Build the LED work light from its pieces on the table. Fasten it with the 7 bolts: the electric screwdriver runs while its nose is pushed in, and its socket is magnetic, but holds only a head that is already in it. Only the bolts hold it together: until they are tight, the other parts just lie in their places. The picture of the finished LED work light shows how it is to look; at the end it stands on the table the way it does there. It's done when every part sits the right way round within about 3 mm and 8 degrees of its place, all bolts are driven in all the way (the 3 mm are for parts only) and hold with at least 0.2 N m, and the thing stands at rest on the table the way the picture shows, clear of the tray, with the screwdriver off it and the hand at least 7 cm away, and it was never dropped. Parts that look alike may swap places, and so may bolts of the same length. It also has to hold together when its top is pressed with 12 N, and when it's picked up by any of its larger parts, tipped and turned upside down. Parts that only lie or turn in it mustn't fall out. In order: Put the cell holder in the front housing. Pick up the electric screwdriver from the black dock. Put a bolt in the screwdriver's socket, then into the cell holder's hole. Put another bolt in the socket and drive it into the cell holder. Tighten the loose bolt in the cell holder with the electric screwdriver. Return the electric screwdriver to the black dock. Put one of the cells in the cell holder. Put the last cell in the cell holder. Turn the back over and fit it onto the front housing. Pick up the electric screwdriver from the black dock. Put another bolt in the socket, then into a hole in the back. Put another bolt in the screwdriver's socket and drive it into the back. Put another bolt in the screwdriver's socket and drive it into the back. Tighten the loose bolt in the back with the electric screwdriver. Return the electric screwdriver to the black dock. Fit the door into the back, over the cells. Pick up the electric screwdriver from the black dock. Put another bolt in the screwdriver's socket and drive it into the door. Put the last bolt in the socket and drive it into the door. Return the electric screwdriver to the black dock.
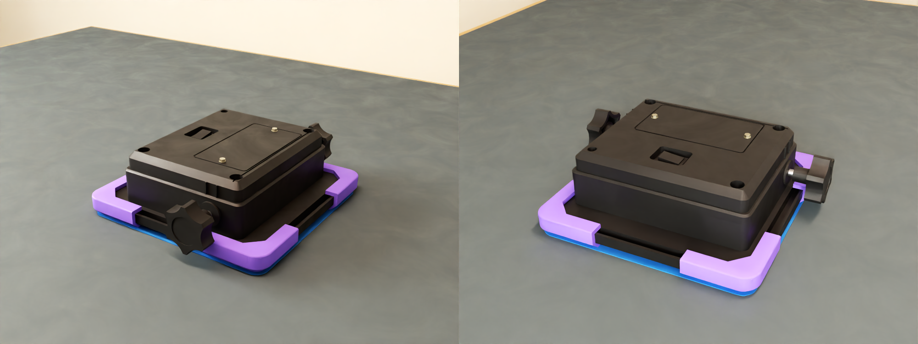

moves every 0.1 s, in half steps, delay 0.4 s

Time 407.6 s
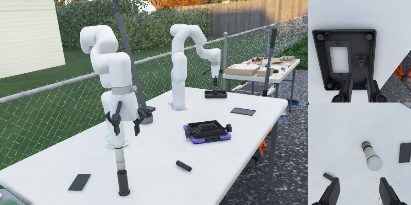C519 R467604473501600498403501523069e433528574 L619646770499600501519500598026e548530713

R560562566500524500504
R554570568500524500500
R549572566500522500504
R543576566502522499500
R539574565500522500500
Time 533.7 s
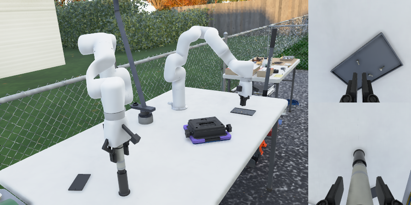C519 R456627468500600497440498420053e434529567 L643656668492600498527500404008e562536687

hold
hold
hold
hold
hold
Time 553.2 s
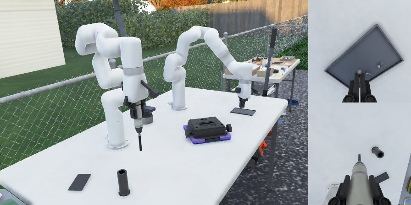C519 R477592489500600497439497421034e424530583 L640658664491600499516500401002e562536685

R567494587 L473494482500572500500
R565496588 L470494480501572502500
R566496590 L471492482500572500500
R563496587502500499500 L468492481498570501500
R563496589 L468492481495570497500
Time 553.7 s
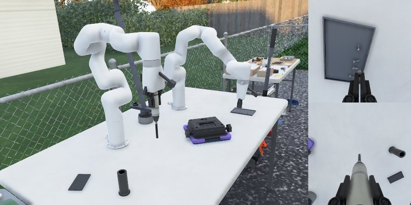C519 R494590512500600497439498421034e420532589 L633656658492600504453500412002e558534688

R559498590 L466490482488568496500
R557498590 L465490482482564496500
R558498592 L462488481471560495500
R561498594 L460490480459556497500
R560498592 L458490482451552499500
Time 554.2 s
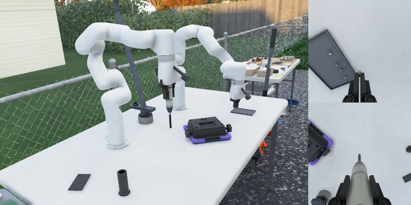C519 R511589535500600498439498421034e419532590 L625654653497600506409499458002e553532691

R558498592 L454490484446550503500
R555500589502500499500 L450488483446546509500
R556502593 L446486484447546513500
R555502596 L439484482447548520500
R556498597 L434484484449548523500
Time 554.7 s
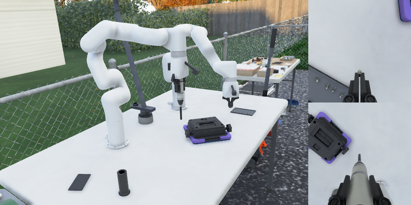C519 R526590559500600498439498421034e422531588 L615651648495597474401498510002e545529701

R555498596500500500500 L424484487451548529500
R556502597 L415486490452548533500
R552502599 L405488500455548536500
R551504597502500499500 L399490508460546539500
R548504600 L406494514468540536500
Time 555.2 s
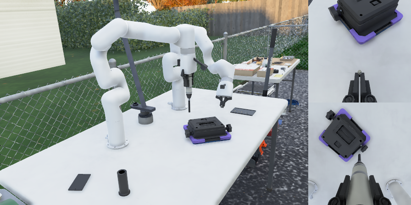C519 R540590584500600498439499421034e432529584 L599648644465574442414499550002e546529703

R547504598 L420500518477534531500e555532444
R544504599 L445502518484524522500
R542510600 L466502511492514515500
R538512601 L484500508496508508500
R536510602
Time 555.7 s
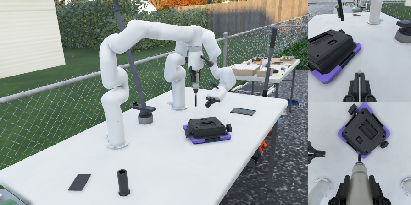C519 R553591609499600499439499421034e450530577 L575645645427537443439500579002e560534691

R532508589
R525508576
R517506551
R511500532
R505496515502500499500
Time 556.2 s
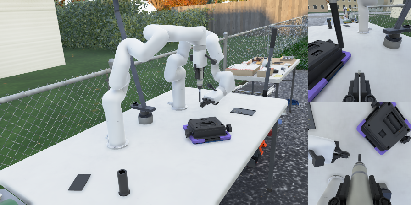C519 R563594635499600499439499421034e473538577 L569645647419527449447500585002e565537685

hold
hold
hold
hold
hold
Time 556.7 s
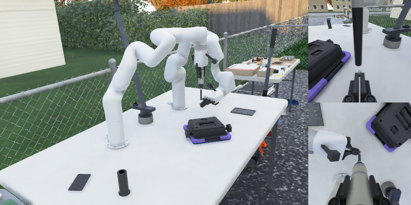C519 R567595645499600499439499421034e482545583 L569645647419527449447500585002e565537685

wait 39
R500500500
R498504501
R497510499
R497514499
R498514501
R498512501
R500508500
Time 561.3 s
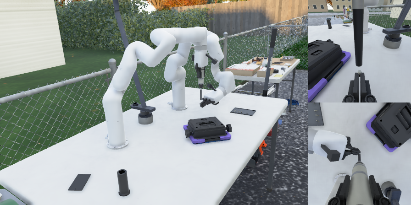C519 R566596645499600500439499421034e482545583 L569645647419527449447500585002e565537685

hold
R500502500
R500502500
hold
hold
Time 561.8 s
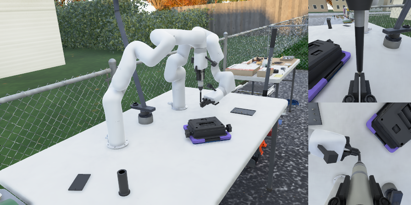C519 R566599645499600500439499421034e481544582 L569645647419527449447500585002e565537685

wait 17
R500498500500508500500
R500500500500530500500
R500500500500550500500
R500500500500562500500
R500500500500566500500
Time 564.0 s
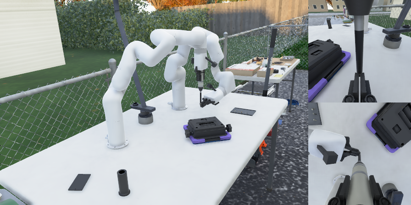C519 R566600645499600500439499421034e481544582 L569645647419527449447500585002e565537685

R500498500500568500500
R500498500499568498500
R500496500499568498500
R500496500500570500500
R502496499500572500500e501500502
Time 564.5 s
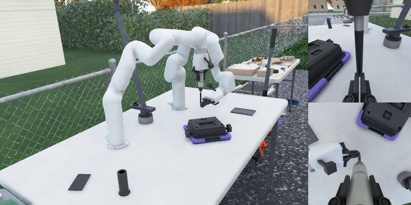C519 R566600645499600500411499453034e480544583 L569645647419527449447500585002e565537685

R500496500500558500500
R500498500500516500500 L500500500
R500498500500482500500
R500498500500480500500
R500498500500490500500
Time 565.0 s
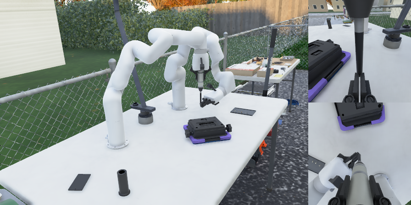C519 R566600645499600500401499514034e478543585 L569645647419527449447500585002e565537685

R500496500
hold
hold
R500496500
hold
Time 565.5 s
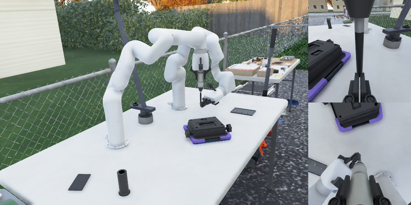C519 R566600645500600500401500515034e479543584 L569645647419527449447500585002e565537685

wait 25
L500502500500500500514
hold
hold
hold
L500500500500500500494
R500498500
R499494498
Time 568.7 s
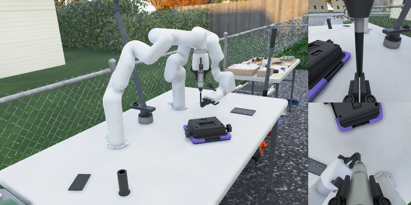C519 R566600645499600500401499514034e479543584 L569645647419527449447500585003e566538685

R498484494
R497478486
R493474466
R485476444
R477484419
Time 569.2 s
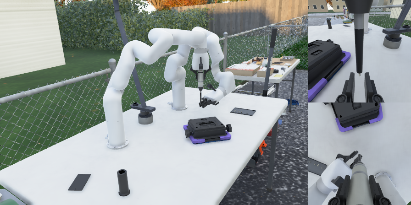C519 R566600645499600500401499514034e479543584 L569645647419527449447500585014e566538685

R472496402
R470506390
R469510388
R469512388
R469514388
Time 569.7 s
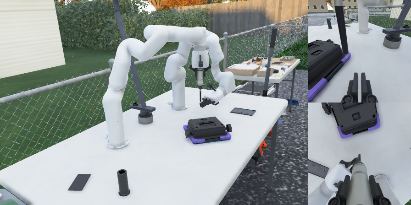C519 R563595635500600500401500514034e472538580 L569645647419527449447500585005e566538685

R470516390
R470518392
R474520391
R476522396498500501500
R478522408
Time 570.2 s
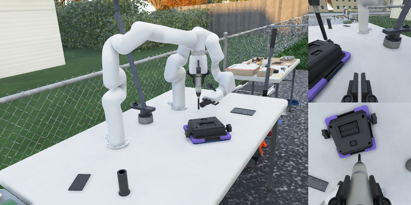C519 R556598606500600500401500514034e453530576 L569645647419527449447500585005e566538685

R482518426
R488510451
R492504471
hold
hold
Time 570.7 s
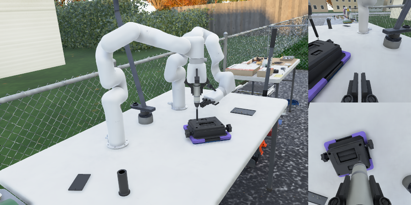C519 R549604579499600500401499515034e443529577 L569645647419527449447500585005e566538685

R500498500
hold
hold
hold
hold
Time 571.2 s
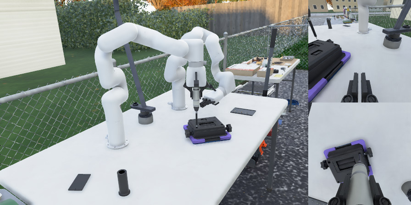C519 R547606572499600500401499514034e442529577 L569645647419527449447500585005e566538685

hold
hold
hold
hold
hold
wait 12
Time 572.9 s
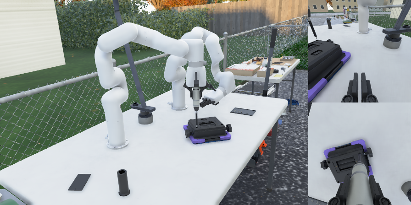C519 R547605572499600500401499514034e442529577 L569645647419527449447500585005e566538685

hold
hold
hold
hold
hold
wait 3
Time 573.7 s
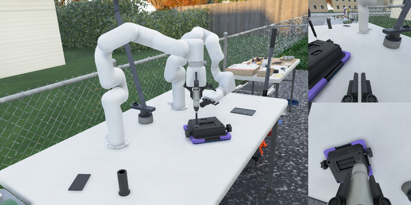C519 R547605572499600500401499514034e442529577 L569645647419527449447500585005e566538685

hold
hold
hold
hold
hold
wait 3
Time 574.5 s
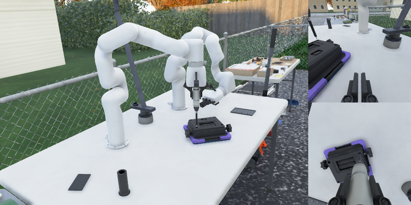C519 R547605572499600500401499514034e442529577 L569645647419527449447500585005e566538685

hold
hold
hold
hold
hold
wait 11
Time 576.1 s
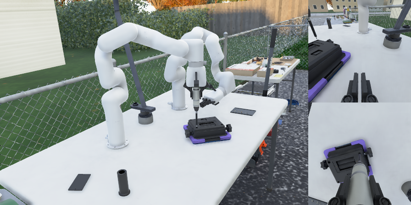C519 R547605572499600500401499514034e442529577 L569645647419527449447500585005e566538685

hold
hold
hold
hold
hold
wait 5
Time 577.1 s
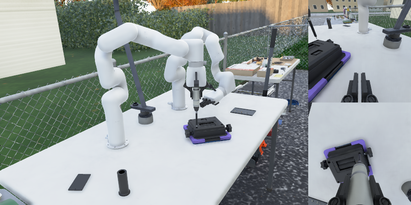C519 R547606572499600500401499514034e442529577 L569645647419527449447500585005e566538685

hold
hold
hold
hold
hold
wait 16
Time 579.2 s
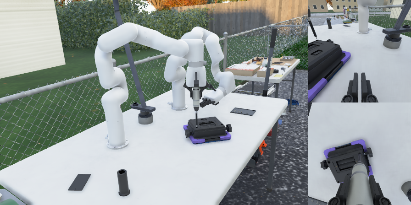C519 R547605572499600500401499514034e442529577 L569645647419527449447500585005e566538685

R500500500
R501502502
R501508504
R501514504
R501516502
R501512502
R501508502
R501508502
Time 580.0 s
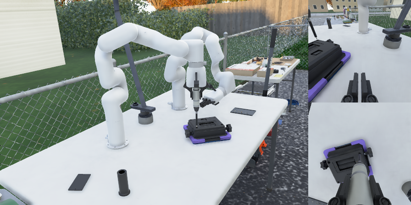C519 R548606572499600500401499515034e442529577 L569645647419527449447500585005e566538685

R500506500
hold
R497502499
hold
hold
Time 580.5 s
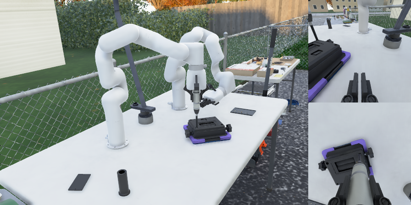C519 R548610573499600500401499514034e443529576 L569645647419527449447500585005e566538685

hold
hold
hold
hold
hold
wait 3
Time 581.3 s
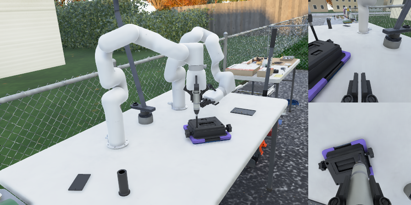C519 R548610573500600500401500514034e443529576 L569645647419527449447500585005e566538685

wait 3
R500500500
R500496500
hold
R502494499
hold
R502498499
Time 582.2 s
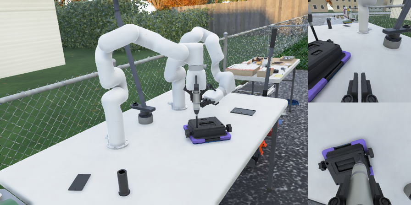C519 R547610573500600500401500514034e442529576 L569645647419527449447500585005e566538685

hold
R500502500
hold
R500500500
hold
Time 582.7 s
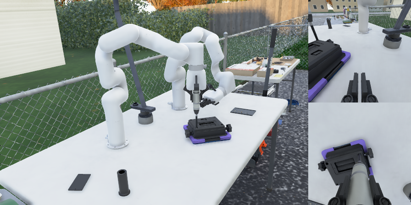C519 R548610572499600500401499514034e443529576 L569645647419527449447500585005e566538685

hold
hold
hold
hold
hold
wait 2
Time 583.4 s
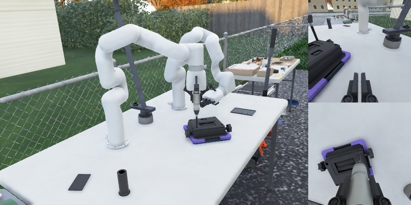C519 R548611572499600500401499514034e443529576 L569645647419527449447500585005e566538685

hold
hold
hold
hold
hold
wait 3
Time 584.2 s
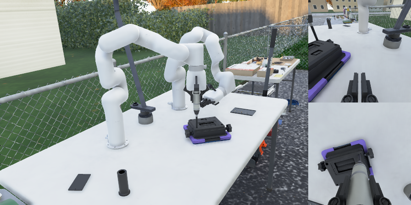C519 R548611572499600500401499514034e443529576 L569645647419527449447500585005e566538685

hold
hold
hold
hold
hold
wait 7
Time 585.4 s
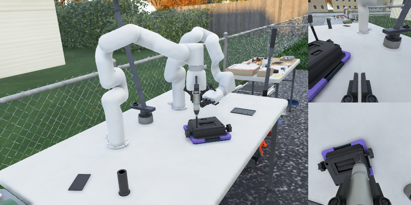C519 R548611572499600500401499514034e443529576 L569645647419527449447500585005e566538685

hold
hold
hold
hold
hold
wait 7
